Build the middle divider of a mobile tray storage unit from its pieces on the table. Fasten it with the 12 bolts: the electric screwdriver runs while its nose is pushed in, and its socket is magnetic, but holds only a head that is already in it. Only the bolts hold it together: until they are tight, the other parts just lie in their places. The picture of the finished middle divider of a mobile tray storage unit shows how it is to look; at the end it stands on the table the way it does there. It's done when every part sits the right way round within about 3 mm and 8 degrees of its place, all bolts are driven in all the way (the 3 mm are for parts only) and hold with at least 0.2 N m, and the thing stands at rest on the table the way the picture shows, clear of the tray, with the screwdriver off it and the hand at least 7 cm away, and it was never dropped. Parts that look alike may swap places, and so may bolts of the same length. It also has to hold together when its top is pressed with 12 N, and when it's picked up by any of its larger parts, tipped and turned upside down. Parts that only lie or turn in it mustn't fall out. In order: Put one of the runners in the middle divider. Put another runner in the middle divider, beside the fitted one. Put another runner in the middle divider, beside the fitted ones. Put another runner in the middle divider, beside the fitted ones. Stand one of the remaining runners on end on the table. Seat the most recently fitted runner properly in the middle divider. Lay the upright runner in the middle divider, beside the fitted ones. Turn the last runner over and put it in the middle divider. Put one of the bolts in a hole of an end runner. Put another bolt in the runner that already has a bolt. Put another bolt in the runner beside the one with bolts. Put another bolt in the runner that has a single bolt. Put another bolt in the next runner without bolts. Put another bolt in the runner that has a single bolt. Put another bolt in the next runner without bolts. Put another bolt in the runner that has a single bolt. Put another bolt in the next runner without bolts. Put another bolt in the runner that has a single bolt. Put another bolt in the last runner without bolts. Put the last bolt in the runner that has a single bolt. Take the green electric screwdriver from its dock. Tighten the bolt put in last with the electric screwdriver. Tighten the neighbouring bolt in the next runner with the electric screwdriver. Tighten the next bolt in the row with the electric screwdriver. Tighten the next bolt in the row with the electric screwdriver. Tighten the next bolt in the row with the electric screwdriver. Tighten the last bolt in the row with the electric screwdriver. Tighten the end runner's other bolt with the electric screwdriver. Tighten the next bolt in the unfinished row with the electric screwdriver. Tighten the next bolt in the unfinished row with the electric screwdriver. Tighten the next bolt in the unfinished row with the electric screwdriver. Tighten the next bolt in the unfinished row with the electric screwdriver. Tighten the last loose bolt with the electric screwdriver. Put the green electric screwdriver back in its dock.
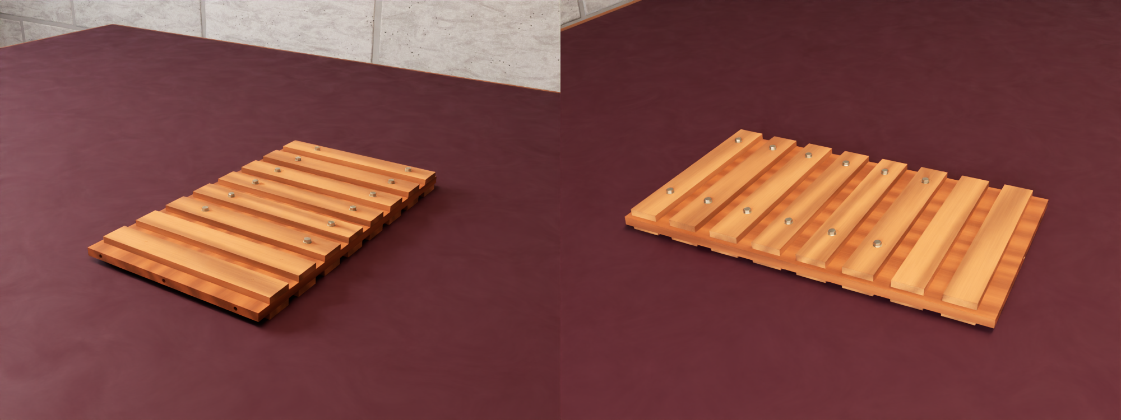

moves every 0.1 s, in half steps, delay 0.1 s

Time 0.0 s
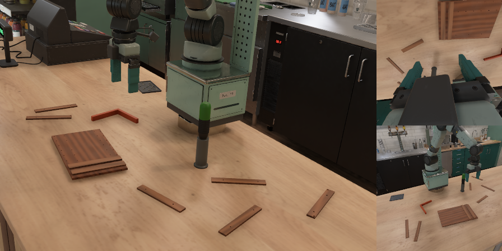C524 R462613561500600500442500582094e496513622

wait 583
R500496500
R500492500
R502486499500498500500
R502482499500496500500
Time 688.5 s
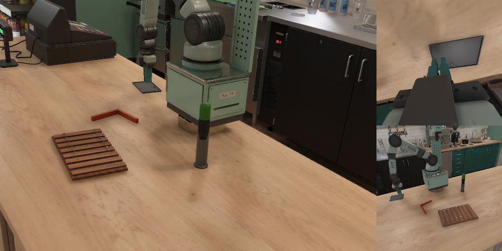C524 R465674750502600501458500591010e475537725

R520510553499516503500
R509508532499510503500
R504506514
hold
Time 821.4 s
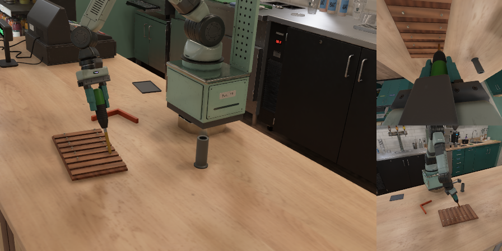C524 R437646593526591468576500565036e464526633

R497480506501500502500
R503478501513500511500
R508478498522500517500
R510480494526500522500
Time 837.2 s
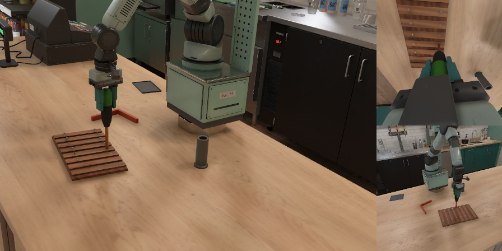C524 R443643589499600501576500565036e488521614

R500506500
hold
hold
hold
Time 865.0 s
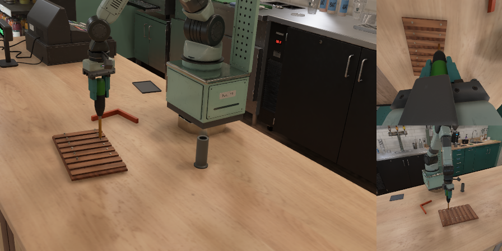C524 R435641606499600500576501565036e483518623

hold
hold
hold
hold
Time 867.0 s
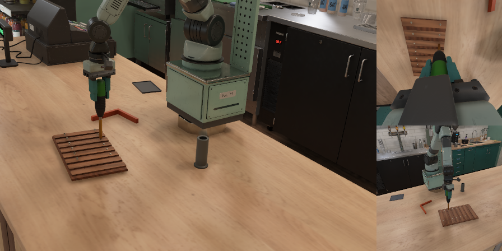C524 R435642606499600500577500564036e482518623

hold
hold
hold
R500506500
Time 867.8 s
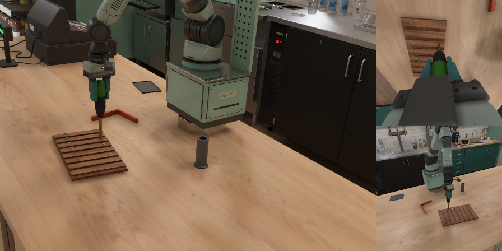C524 R435642606499600500577500564036e482519622

R500506500
hold
hold
hold
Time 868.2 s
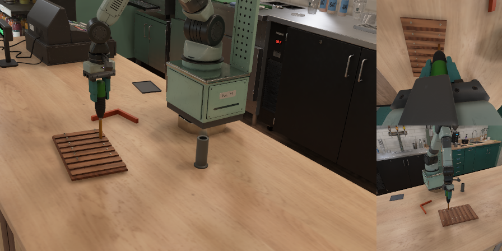C524 R435642606499600500577500564036e482519622

hold
hold
R500506500
hold
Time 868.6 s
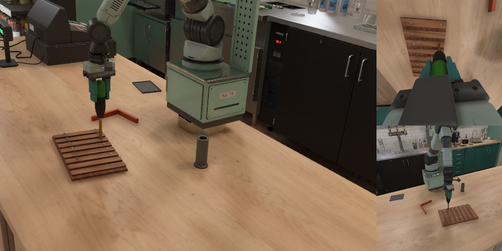C524 R435643606499600500577500564036e482519622

hold
hold
hold
hold
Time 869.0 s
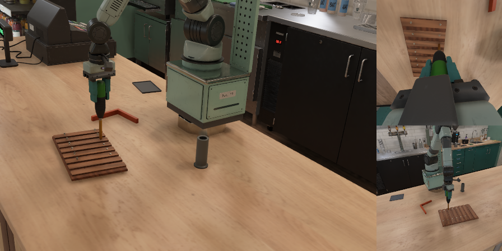C524 R435643606499600500577500564036e482519622

hold
R500506500
hold
hold
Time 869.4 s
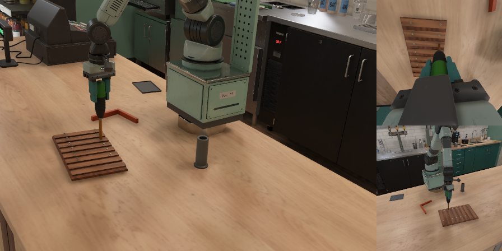C524 R435643606499600500577500564036e482519622

hold
hold
hold
hold
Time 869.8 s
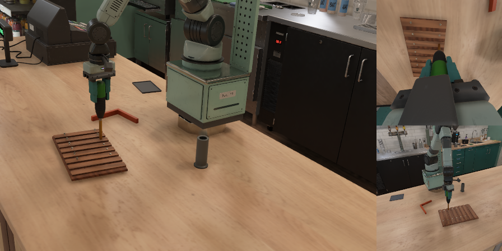C524 R435643606499600500577500564036e482519622

R500506500
hold
hold
hold
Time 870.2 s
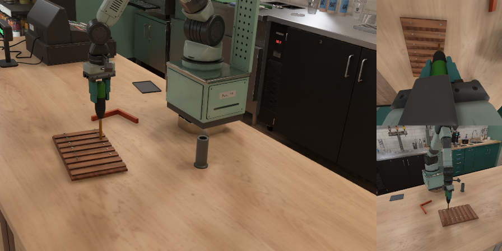C524 R435643606500600500577500564036e481519622

hold
hold
hold
R500506500
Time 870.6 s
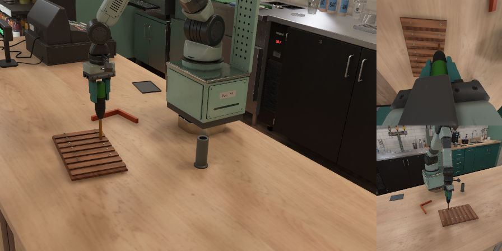C524 R435643606499600500577500564036e481519622

hold
hold
hold
hold
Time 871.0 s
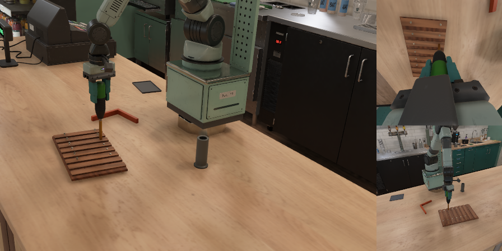C524 R435644606500600500576500565036e481519622

hold
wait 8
R499502503499500498500
R496500505496500498500
R489500513492500493500
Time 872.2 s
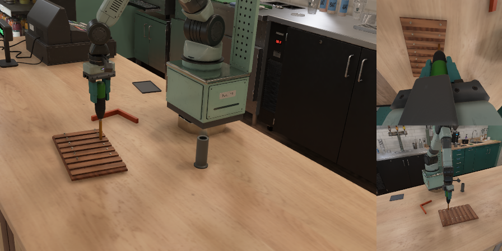C524 R435643606500600500576500564036e481519622

R483500522485500486500
R476502530479500480500
R472506532476500479500
R472508535475500477500
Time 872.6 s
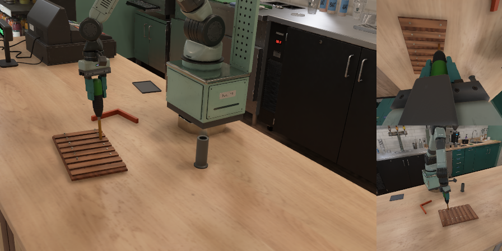C524 R431643610509599489576500565036e473520631

R471512538473500477500
R473510534476500479500
R478506529481500483500e454530536
R485494518490500490500
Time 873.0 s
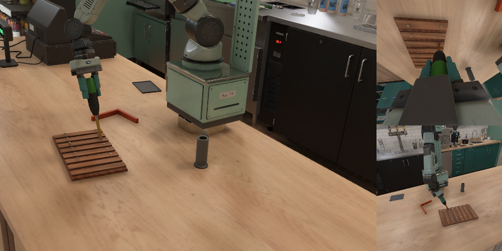C524 R426645617525592470576500564036e459526644

R493484508
R498478501506500506500
R503476498515500514500
R510478494524500521500
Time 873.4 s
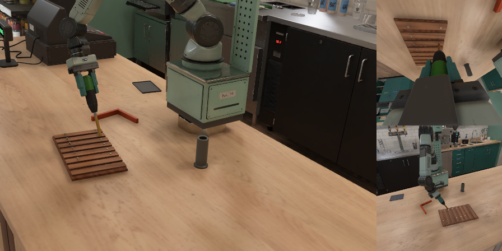C524 R424643620528590467576500564036e458526646

R513480495529500522500
R515486494530500524500
R514488492530500524500
R512492493526500522500
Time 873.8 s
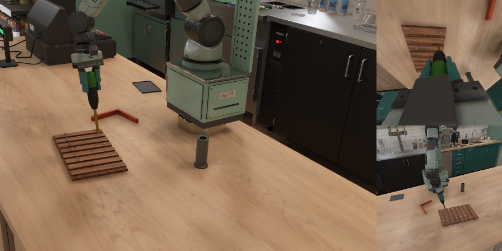C524 R426640619513598485576500564036e470519637

R510494494519500517500
R507496496512500512500
hold
hold
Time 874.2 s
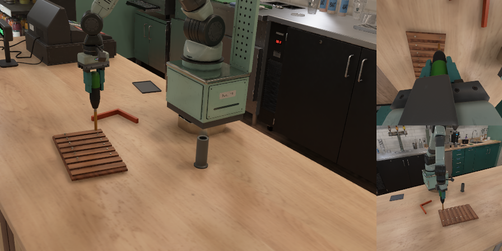C524 R428639618500600500576500564036e479517629

hold
hold
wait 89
R502498496
R505500493
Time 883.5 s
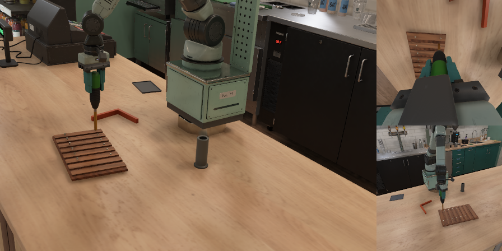C524 R428639617500600500576500564036e479517629

R509504488
R512506488
R508506493
R502506499
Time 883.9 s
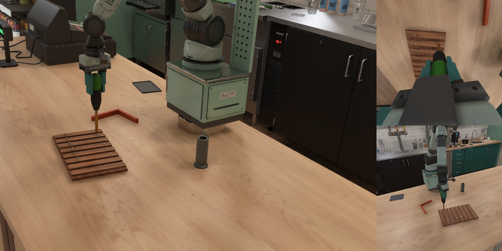C524 R430640615499600500576500564036e479517628

R500506500
hold
R502504499
R502504499
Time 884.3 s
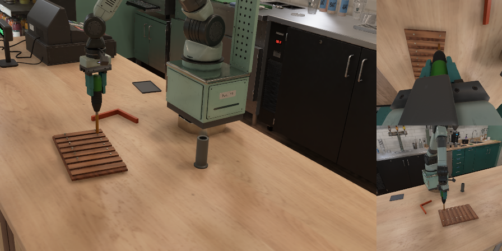C524 R430641615500600500576500564036e479518627

R502504496
hold
R503504498499500498500
hold
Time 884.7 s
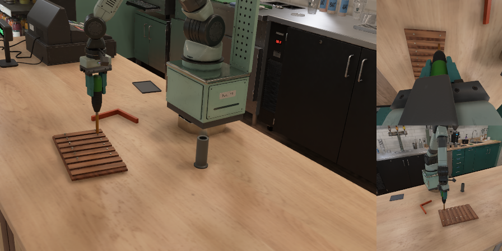C524 R430641615499600501577500564036e479518627

hold
R502502499
hold
hold
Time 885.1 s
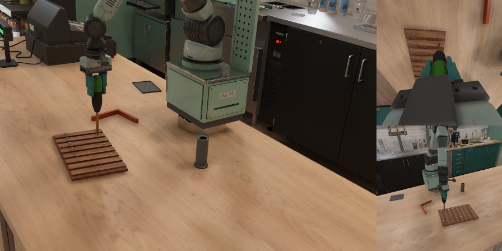C524 R431641615500600500577500564036e479518627

hold
hold
hold
hold
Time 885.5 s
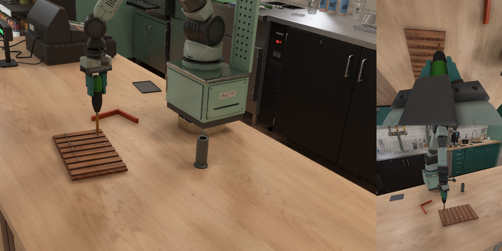C524 R431641615500600500577500564036e479518627

hold
R502504499
hold
R503506498
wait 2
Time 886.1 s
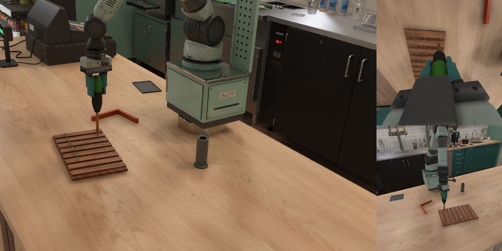C524 R431641615499600500577500564036e479518627

R503506501
hold
hold
R502506499
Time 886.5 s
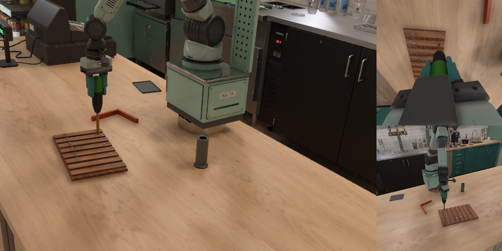C524 R431642615500600500577500564036e479518627

hold
hold
hold
R502506499
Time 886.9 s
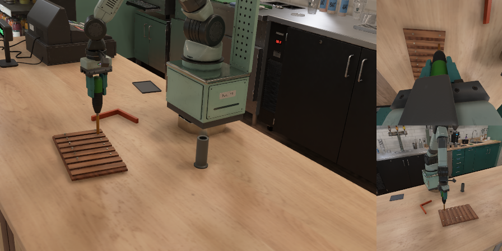C524 R431642615500600500577500564036e479518627

hold
hold
R502506499
hold
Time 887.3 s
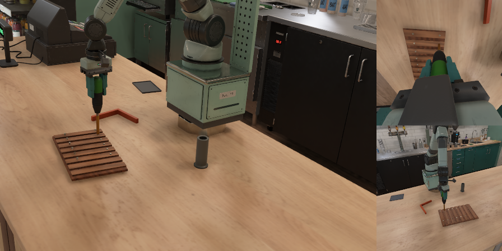C524 R431642615500600501577500564036e479518627

hold
R502506499
hold
hold
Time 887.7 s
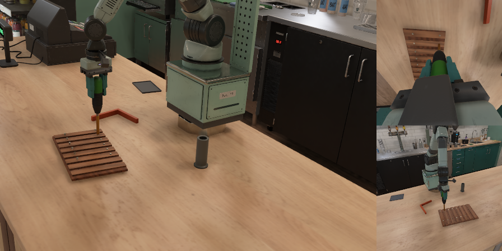C524 R431642615500600501577500564036e479518626

R502506499
hold
hold
R502506499
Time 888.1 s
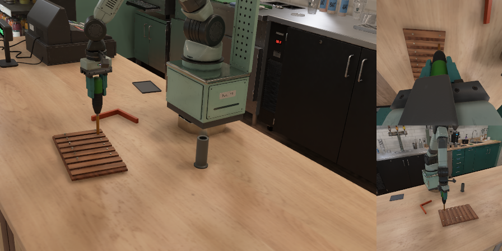C524 R431643615500600501577500564036e478518626

hold
hold
R502506499
hold
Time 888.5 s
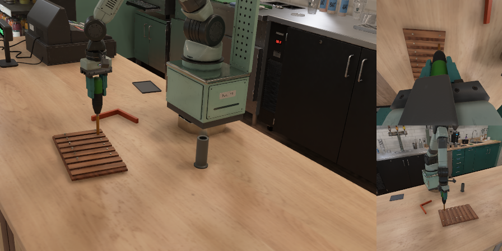C524 R431643615500600501577500564036e478519626

hold
R502506499
hold
hold
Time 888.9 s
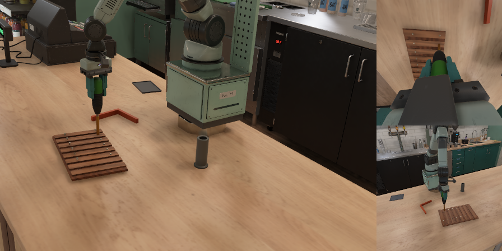C524 R431643615500600501577500564036e478519626

R502506499
hold
hold
R502506499
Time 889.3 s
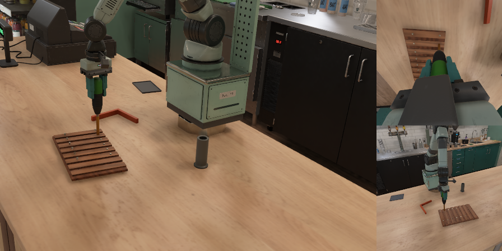C524 R431643615500600501577500564036e478519626

hold
hold
R502506499
hold
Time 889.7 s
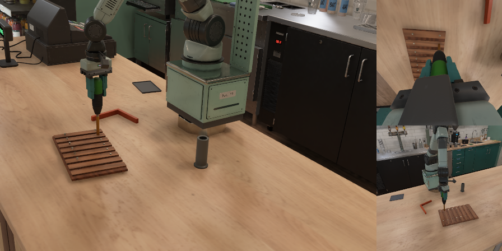C524 R431643615500600501577500564036e478519626

hold
hold
R502506499
hold
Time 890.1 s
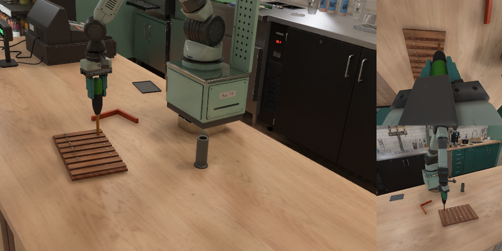C524 R431643615500600501577500564036e478519626

hold
hold
R502506499
hold
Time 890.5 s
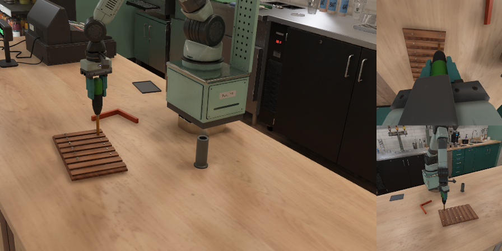C524 R431643615500600501576500565036e478519626

hold
hold
R502506499
hold
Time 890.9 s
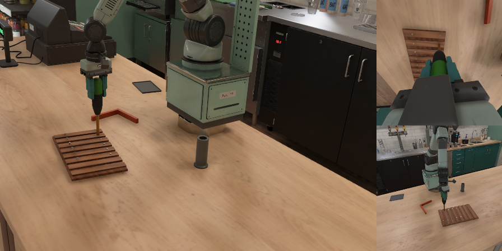C524 R431644615500600501577500564036e478519626

hold
hold
hold
Re499506491
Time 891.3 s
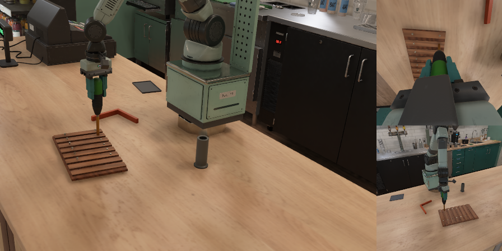C524 R431644615500600501577500564036e478519626

hold
hold
hold
hold
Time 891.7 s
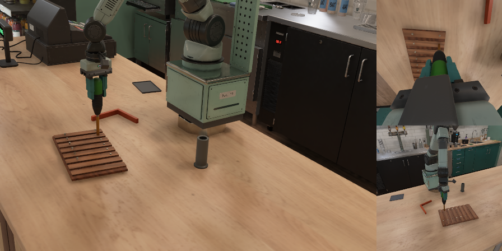C524 R431644615500600501577500564036e478519625

hold
R499502503497500499500
R495500507495500496500
R486498515488500491500
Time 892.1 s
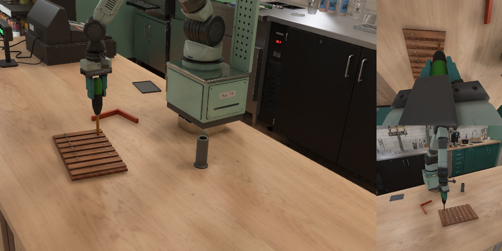C524 R431643615500600500577500564036e478519625

R479500524483500487500
R474504531477500481500
R470510536475500477500
R468514540473500477500
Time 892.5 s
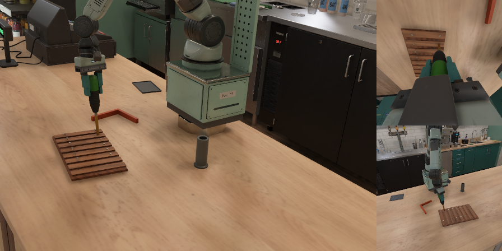C524 R426643620512598486576500565036e470520635

R469514539473500477500
R474512531477500481500
R480504525483500487500
R487492517492500493500
